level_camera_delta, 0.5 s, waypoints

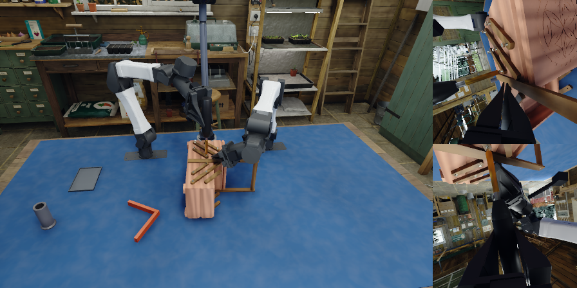R -23 441 799, 59 32 -74, 78 0 63, 35. L 7 569 775, -87 47 15, 38 83 -41, 4. Camera 744, 1 55 83, 100 -2 0

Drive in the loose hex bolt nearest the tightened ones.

R501503500500500500490 L500502500500499500501
